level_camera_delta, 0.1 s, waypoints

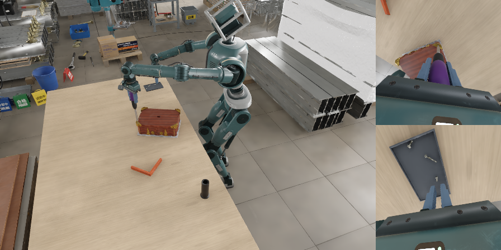R -280 1152 1929, -1 100 0, -32 0 95, 12. L -340 906 1310, 0 100 0, -76 0 65, 34. Base. Camera 1185, -1 65 76, 100 2 0

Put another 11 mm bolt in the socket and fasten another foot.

R500500500 L500492500500501500466
